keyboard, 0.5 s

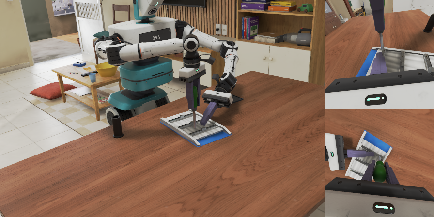R 90 567 1374, 0 100 0, -62 0 -79, 35. L 129 664 1402, -54 47 -70, -79 0 62, 0. Base. Camera 722, -3 39 92, 100 7 0

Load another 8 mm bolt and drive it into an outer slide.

R> x35 L> a1 f11 s3
